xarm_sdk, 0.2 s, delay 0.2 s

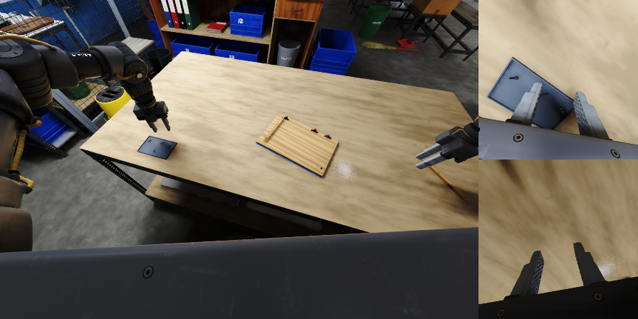R 392 -663 104, 0 19 -98, -77 63 12, 44. L 633 314 64, -1 0 -100, 10 -99 0, 46. Base. Camera 120 -4 579, 54 -3 -84, -5 -100 0
right.set_servo_cartesian([391.6, -662.6, 103.5, 172.9, 8.8, -130.3])
right.set_gripper_position(337)
left.set_servo_cartesian([633.4, 314.3, 63.9, 180.0, 0.4, 6.0])
left.set_gripper_position(358)
base.move(0.0, 0.0, 0.0)

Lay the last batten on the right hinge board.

right.set_servo_cartesian([351.2, -753.7, 86.7, 175.6, 2.6, -150.9])
left.set_servo_cartesian([633.7, 314.4, 63.7, 180.0, 0.4, 6.0])
